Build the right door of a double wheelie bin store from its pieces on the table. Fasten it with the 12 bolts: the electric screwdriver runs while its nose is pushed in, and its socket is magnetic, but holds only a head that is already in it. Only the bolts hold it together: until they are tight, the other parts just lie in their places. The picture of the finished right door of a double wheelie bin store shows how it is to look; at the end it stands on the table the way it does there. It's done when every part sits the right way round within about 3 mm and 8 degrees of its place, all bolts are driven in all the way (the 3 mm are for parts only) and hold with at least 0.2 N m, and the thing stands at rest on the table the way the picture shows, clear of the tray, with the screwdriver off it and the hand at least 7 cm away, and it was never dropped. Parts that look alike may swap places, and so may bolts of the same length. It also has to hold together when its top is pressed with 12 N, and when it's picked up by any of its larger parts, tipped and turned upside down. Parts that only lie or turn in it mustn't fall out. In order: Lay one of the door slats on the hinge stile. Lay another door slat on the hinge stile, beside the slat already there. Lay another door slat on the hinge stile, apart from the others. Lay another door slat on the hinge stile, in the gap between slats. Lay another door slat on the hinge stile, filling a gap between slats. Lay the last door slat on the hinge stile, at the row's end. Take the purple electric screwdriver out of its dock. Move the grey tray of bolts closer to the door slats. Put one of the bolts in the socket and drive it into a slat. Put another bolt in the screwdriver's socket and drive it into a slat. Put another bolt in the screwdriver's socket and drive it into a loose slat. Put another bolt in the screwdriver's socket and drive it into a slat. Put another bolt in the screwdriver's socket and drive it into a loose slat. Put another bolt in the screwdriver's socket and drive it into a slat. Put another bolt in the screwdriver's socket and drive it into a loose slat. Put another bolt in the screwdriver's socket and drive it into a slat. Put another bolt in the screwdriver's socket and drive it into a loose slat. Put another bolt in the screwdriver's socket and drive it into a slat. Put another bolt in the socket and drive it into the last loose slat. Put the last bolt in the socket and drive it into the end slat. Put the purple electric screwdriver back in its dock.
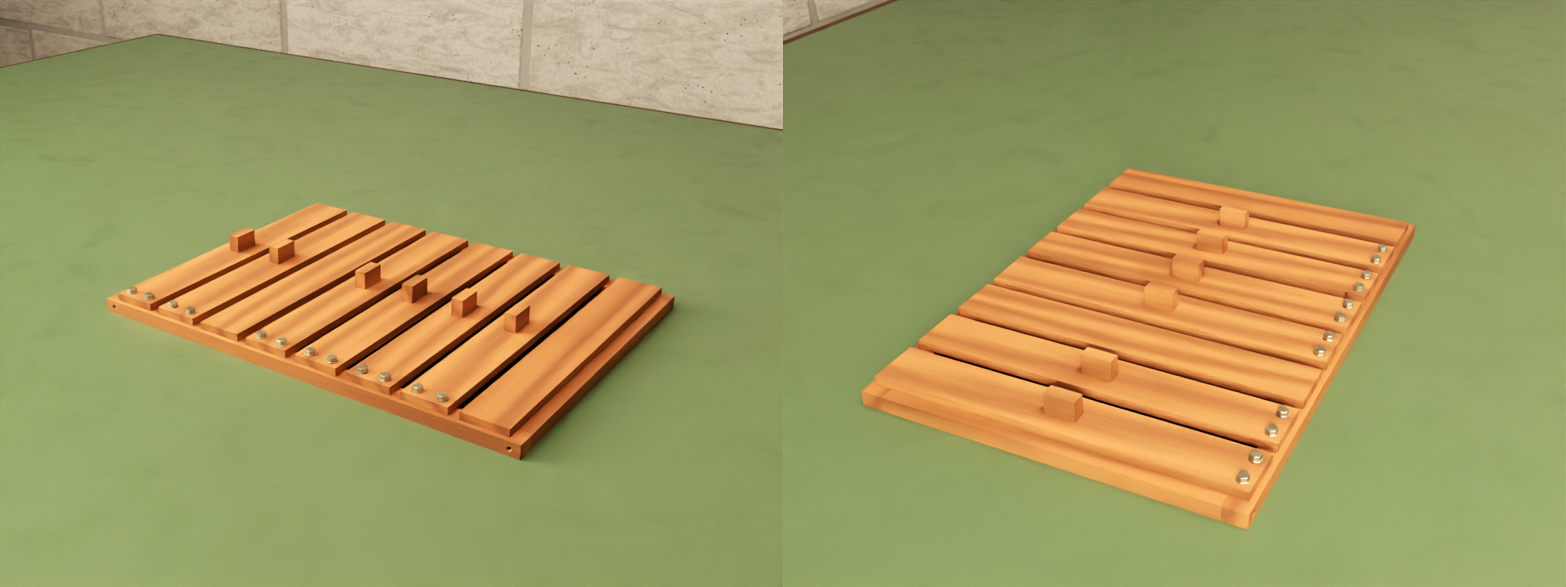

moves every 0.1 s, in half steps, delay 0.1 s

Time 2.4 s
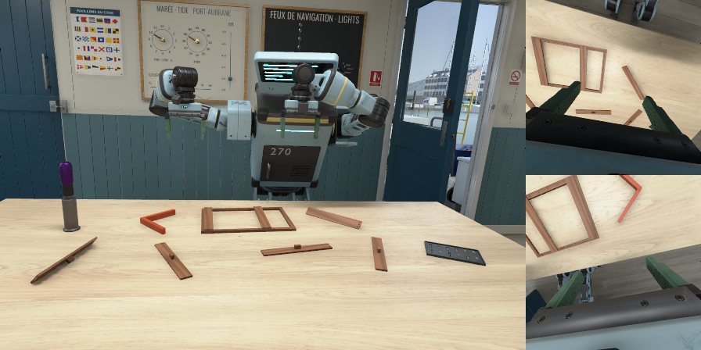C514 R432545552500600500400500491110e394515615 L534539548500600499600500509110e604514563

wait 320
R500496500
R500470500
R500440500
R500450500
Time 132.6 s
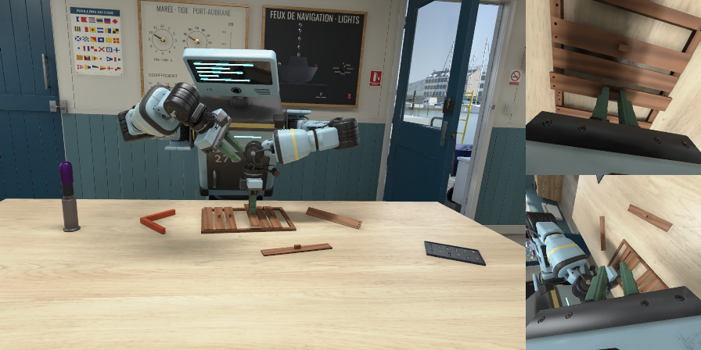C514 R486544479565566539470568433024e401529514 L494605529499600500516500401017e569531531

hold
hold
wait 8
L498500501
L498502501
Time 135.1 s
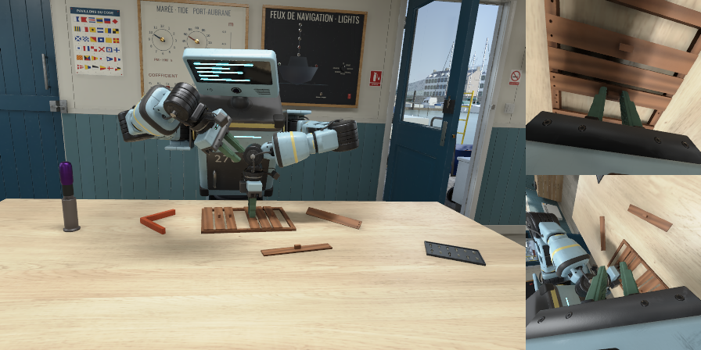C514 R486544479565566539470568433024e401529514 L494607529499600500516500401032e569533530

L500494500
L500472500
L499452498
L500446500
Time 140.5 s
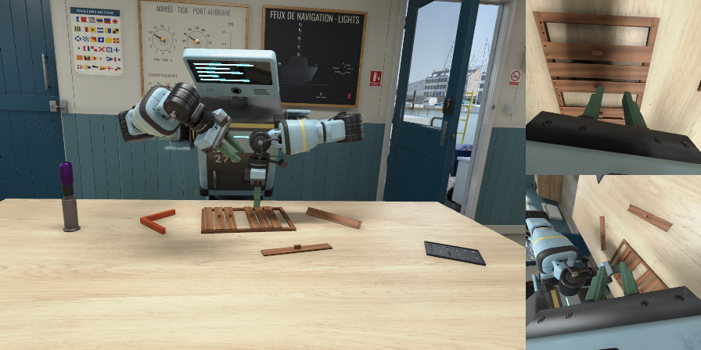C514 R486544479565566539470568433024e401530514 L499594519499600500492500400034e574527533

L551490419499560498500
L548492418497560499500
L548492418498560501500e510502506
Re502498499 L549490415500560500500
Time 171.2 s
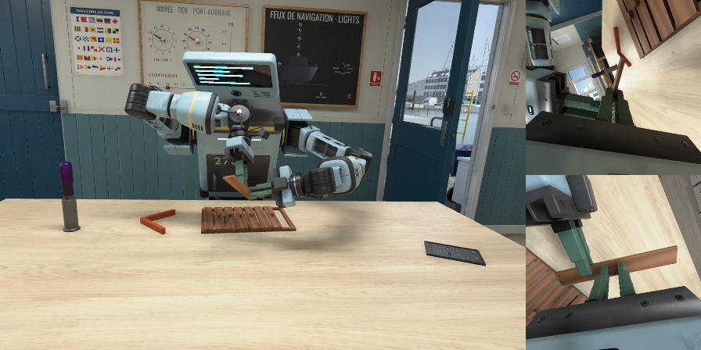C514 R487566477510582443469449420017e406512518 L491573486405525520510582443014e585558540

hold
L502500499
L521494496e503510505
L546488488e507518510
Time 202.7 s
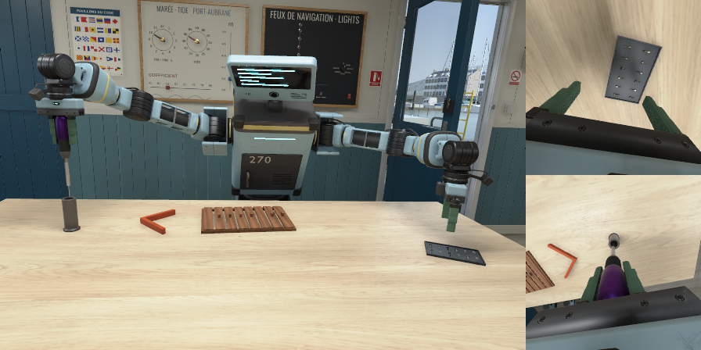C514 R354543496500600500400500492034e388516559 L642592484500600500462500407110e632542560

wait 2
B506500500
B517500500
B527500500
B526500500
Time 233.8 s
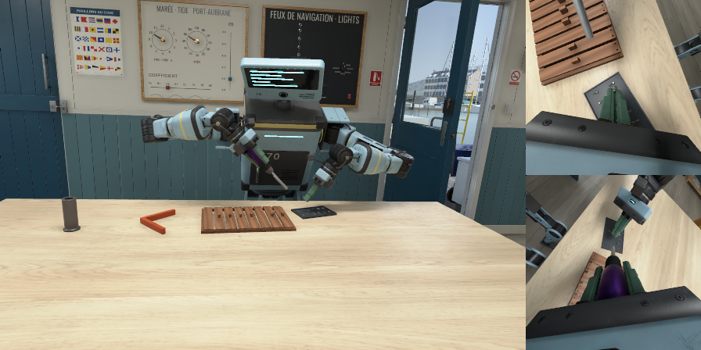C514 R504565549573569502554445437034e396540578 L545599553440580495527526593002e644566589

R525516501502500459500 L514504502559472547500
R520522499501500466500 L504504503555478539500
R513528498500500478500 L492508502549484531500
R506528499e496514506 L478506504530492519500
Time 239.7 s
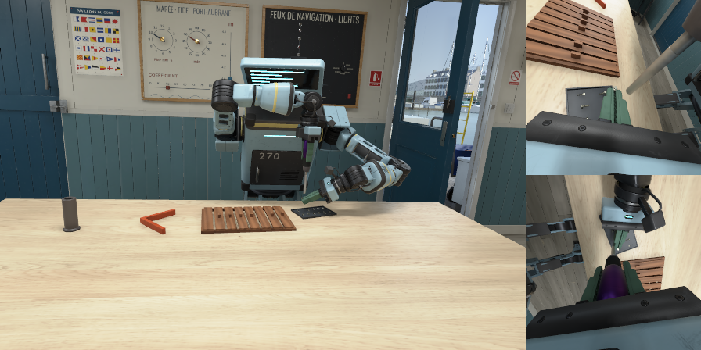C514 R544561558500600500526500403034e467505556 L542601554415551513504481598002e646577599

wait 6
R498500496500498500500
R495502494
R493504490500498500500
R492506488499496498500
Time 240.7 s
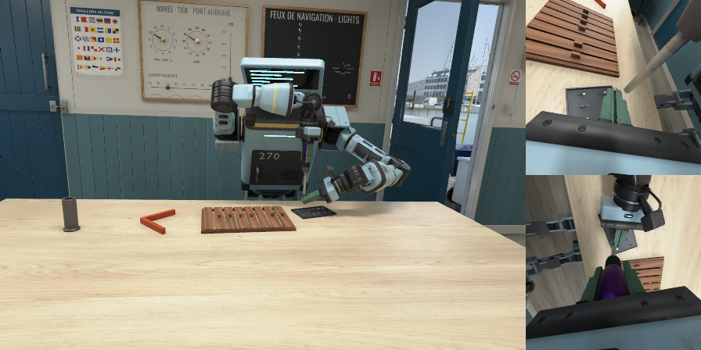C514 R543562557500600500527500404034e466505556 L542601554415551513504481598002e646577599

R492506488499496498500
R493506490500496500500
R497506495
R501506497
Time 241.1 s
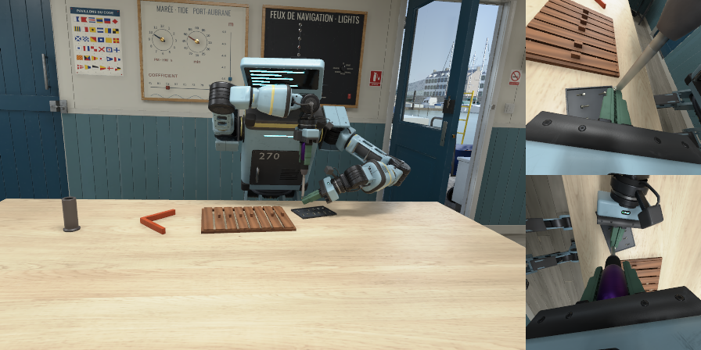C514 R541563554500600500529500404034e464507555 L542601554415551513504481598002e646577599

R500506500
R497502499
R496500497 L500498500
R498500496
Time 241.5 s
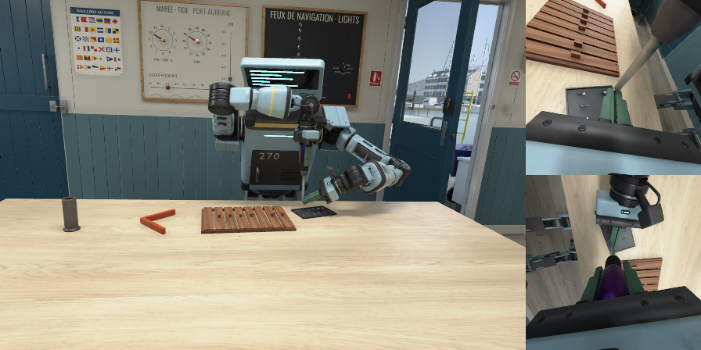C514 R541564554500600500530500404034e464507555 L542601554415551513504481598002e646577599

R501500497
R502500499 L500498500496500500500
L501500497485500501500
L501500497479500502500
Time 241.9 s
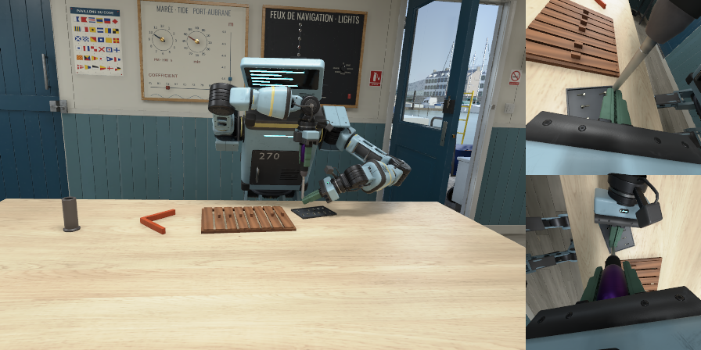C514 R541565554500600500529500404034e464508554 L542600554415551511504484599002e647577599

R499498503 L501500497476500501500
L501500497478500500500
hold
hold
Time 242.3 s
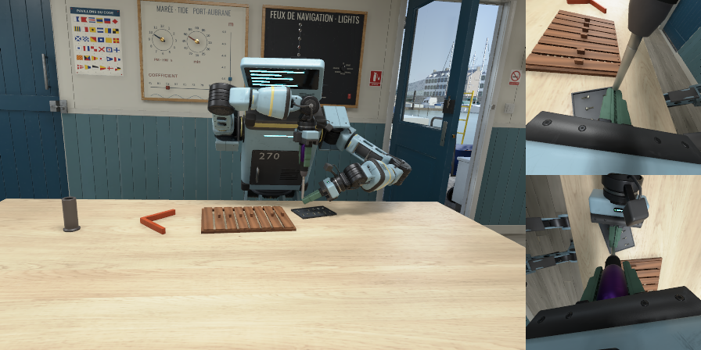C514 R541565554500600500529500404034e464508554 L542600553414552503504500600002e648577601

hold
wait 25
L500500500500500500514
L500500500500500500508
hold
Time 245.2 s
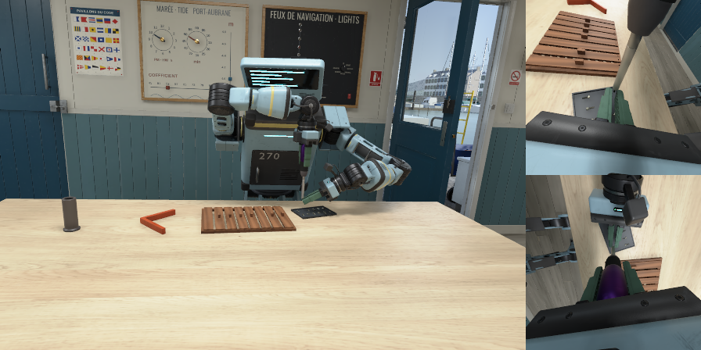C514 R541565554500600500529500404034e464508554 L542600553414552503504500600014e648577601

L508496498
L521486498500500500491e515482508
R488498499500504500500 L541472497
R470498497500508500500 L555460495
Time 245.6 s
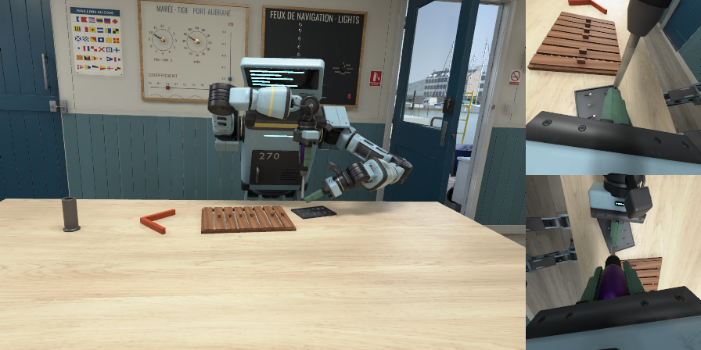C514 R541565554500600500529500404034e464508554 L545598553414552503504500600000e650576602

R445496496500514500500e445492505 L521466494499500498500
R424496496500520500500 L459482494500500496500
R410494494500524500500 L414496494501502493500
R409494492500524500500e412496517 L406502491501502493500
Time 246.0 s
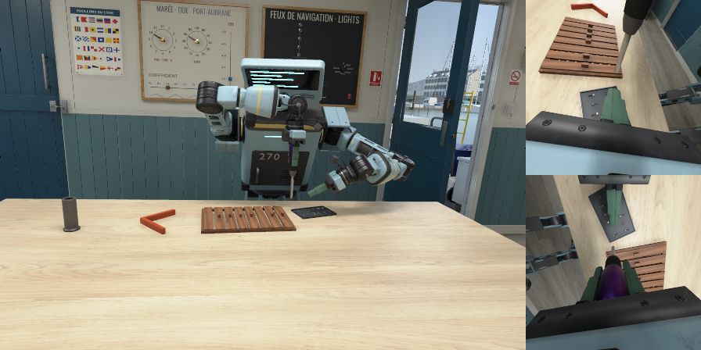C514 R525564553500600500515500401034e448507556 L542593551416554503504500600000e648574597

R411494496501522502500 L407506493499502494500e439506432
R411492497501522502500 L405508494498502492500
R411494496500524500500 L405508494498502492500
R409498492500524500500e416508533 L405510494499502494500
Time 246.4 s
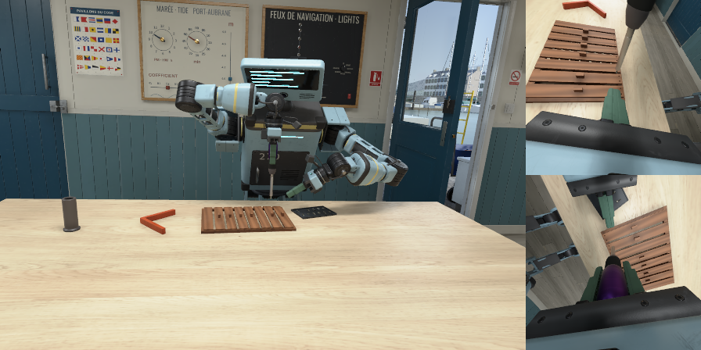C514 R506563552500600500498500400034e430507561 L522594550419559505506500600000e634575583

R409498492500524500500 L407508493499502494500
R411498496501524502500e421528535 L410506494499500494500
R411498497501524502500 L408506495499500494500
R414498494500522500500 L407506493498502492500
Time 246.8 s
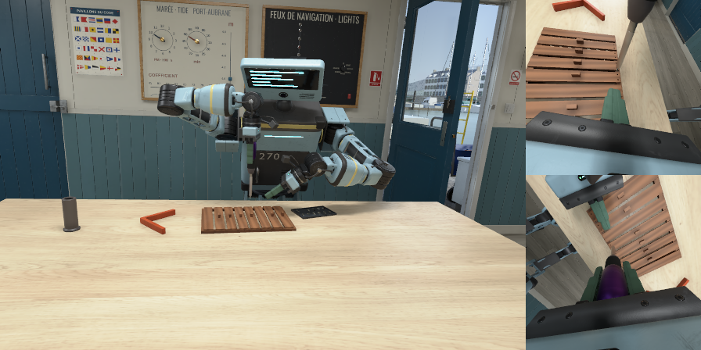C514 R489563550500600500482500402034e416510567 L504596549422562505507500600000e621575575

R412496495500522500500 L404506492498502492500e407484462
R411496496501524502500 L405508494501502493500
R412500495501522502500 L423518494500500496500
R420506496500520500500 L451532496498500496500
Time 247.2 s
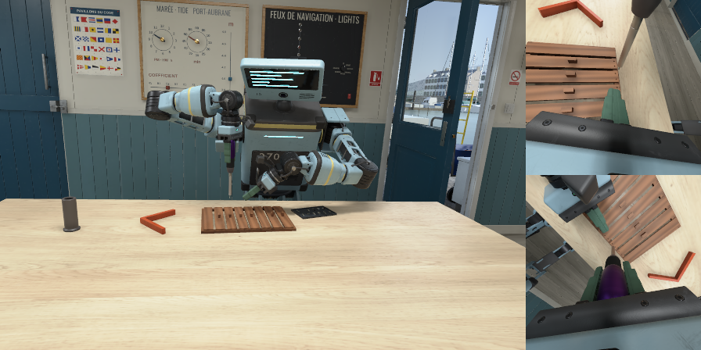C514 R470563549500600500466500406034e401516577 L484598547425566507509500600000e600573567

R443514497500516500500 L476538496
R473520500 L492532497
R494518501 L500524500
L503514501
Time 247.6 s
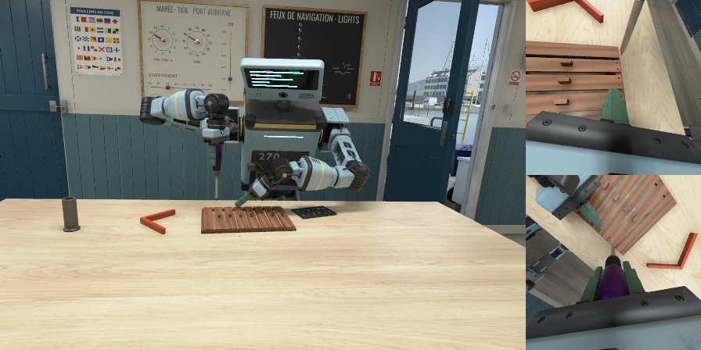C514 R460567549500600500457500410034e393522585 L479605546426567506509501600000e593576567

L503508501
hold
hold
R501498497
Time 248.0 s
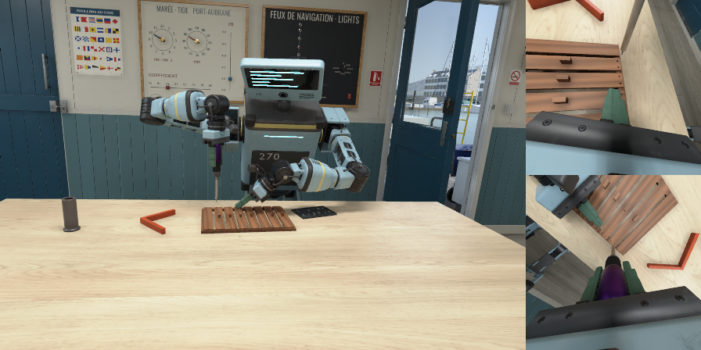C514 R460567549500600500458500409034e393522585 L479606546426567506509501600000e593577567

hold
hold
hold
hold
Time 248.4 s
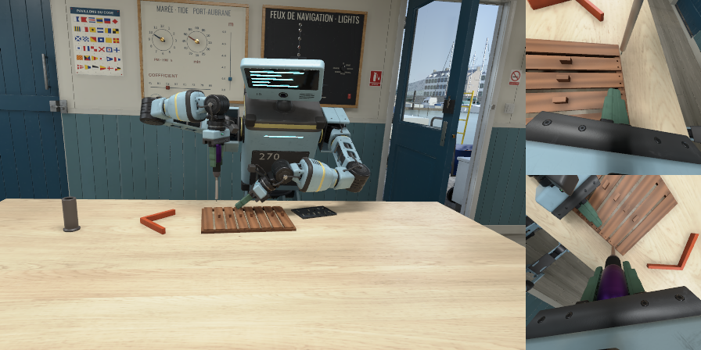C514 R460567549500600500458500409034e393522585 L479606546426567506509501600000e593577567

hold
hold
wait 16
R499504498
R498510496
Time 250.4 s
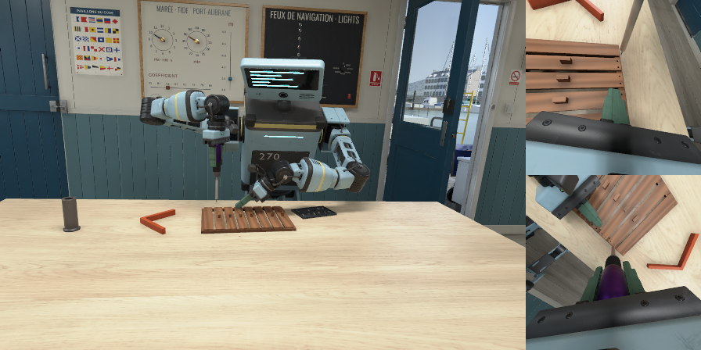C514 R460567549500600500458500409034e393522585 L479606546426567506509501600000e593577567

R498516496
R501520497
R499518498
R500514500
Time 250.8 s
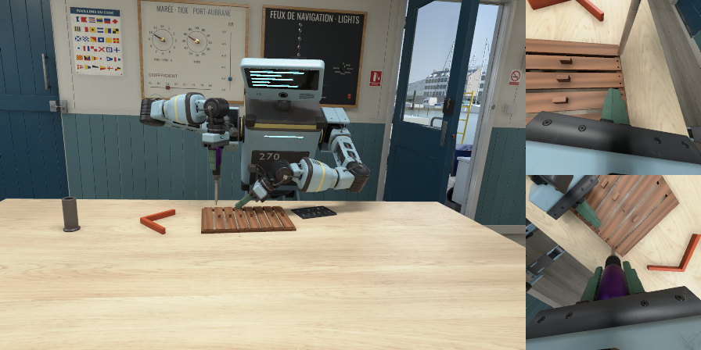C514 R460571548500600500458500409034e393524585 L479606546426567506509501600000e593577567

R500508500
R500506500
hold
hold
hold
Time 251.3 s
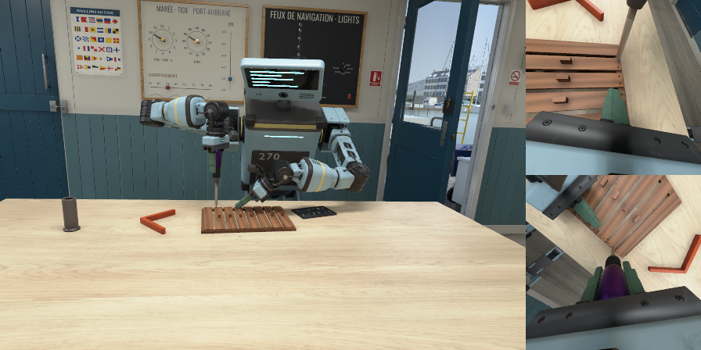C514 R460572548500600500457500409034e393525585 L479606546426567506509501600000e593577567

hold
hold
R500502500
R500500500
hold
R498500501
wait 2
R503500501
R502502499
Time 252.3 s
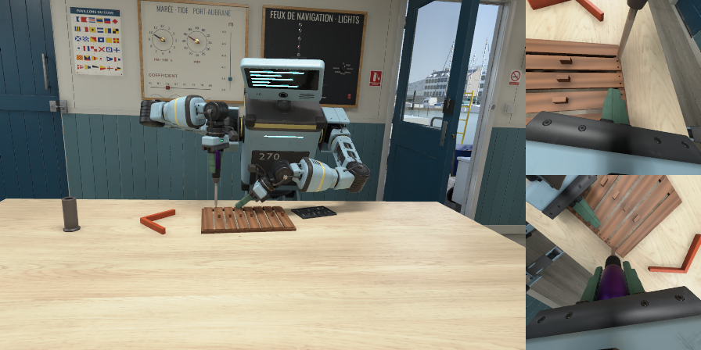C514 R460573548500600500458500409034e392525585 L479606546426567506509501600000e593577567

R502502499
hold
hold
hold
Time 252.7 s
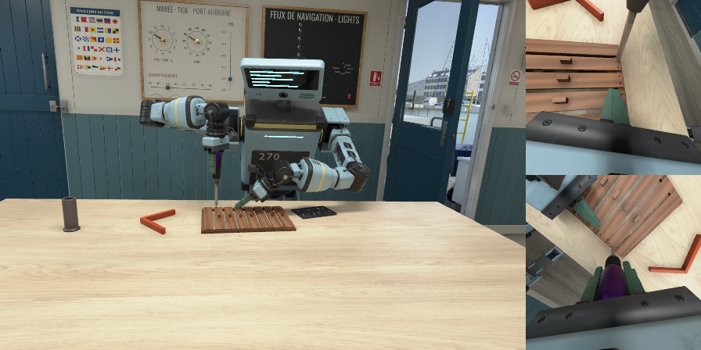C514 R460573548499600500458500409034e393525585 L479606546426567506509501600000e593577567

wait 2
R500504500
R500510500
R500514500
R500516500
hold
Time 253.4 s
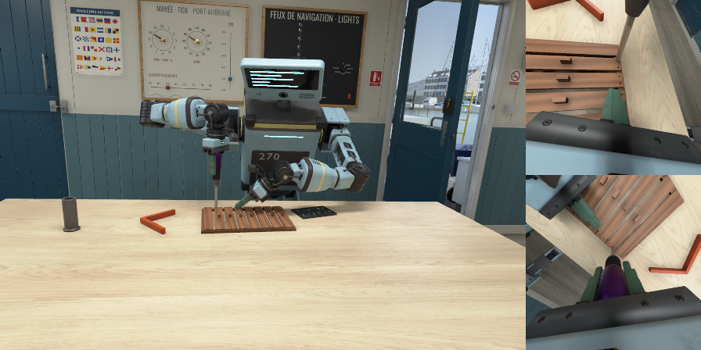C514 R460575548499600500457500409034e392526585 L479606547426567506509501600000e593577567

R500508500
hold
R502508499
hold
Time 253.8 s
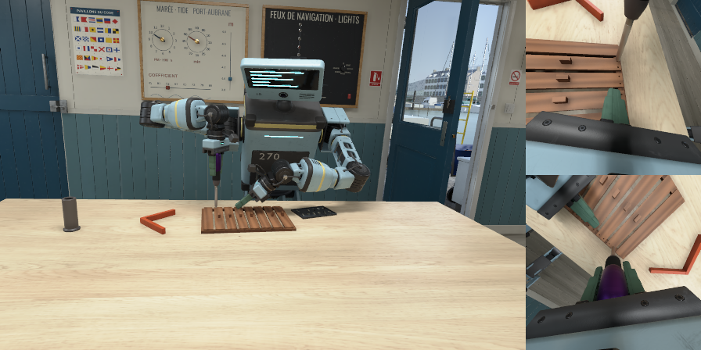C514 R460575548499600500457500409034e392526584 L479606547426567506509501600000e593577567

R500510500
hold
hold
hold
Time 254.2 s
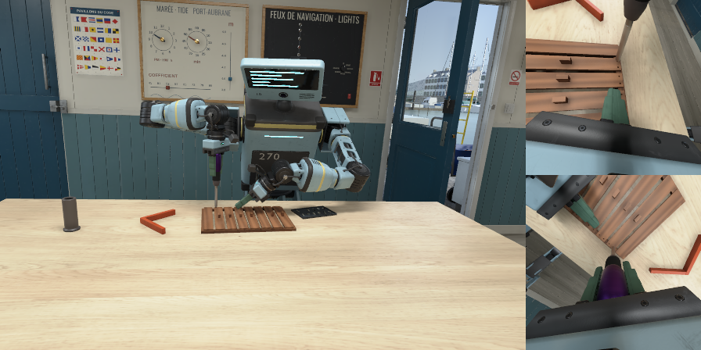C514 R460575548499600500458500409034e392526584 L479606547426567506509501600000e593577567

hold
hold
R502510499
hold
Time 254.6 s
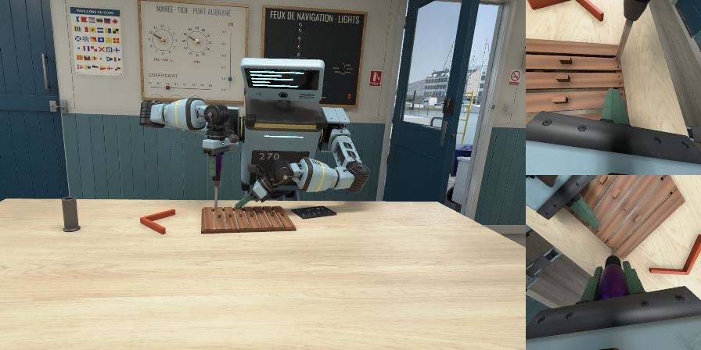C514 R460575548499600500458500409034e392526584 L479606547426567506509501600000e593577567

hold
R500508500
hold
R500510500
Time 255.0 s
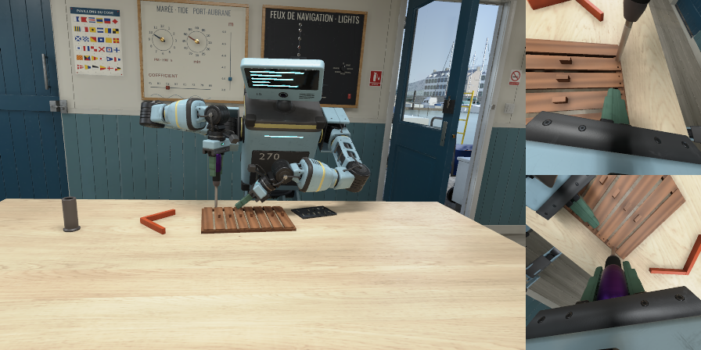C514 R460576548499600500458500409034e393526584 L479606547426567506509501600000e593577567

hold
hold
hold
hold
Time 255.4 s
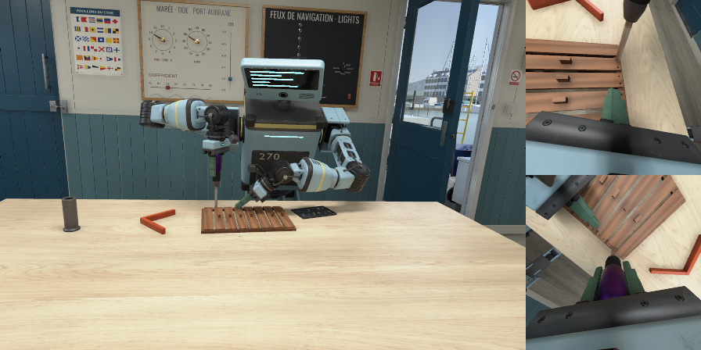C514 R460576548499600500458500409034e392526584 L479606547426567506509501600000e593577567

hold
hold
R500510500
hold
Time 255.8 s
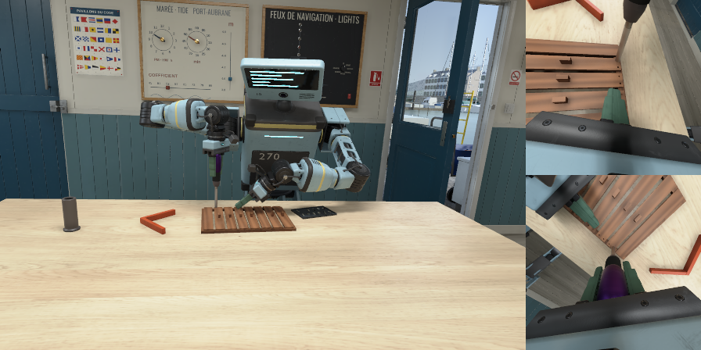C514 R460576548499600500458500409034e392526584 L479606547426567506509501600000e593577567

hold
hold
hold
R500510500
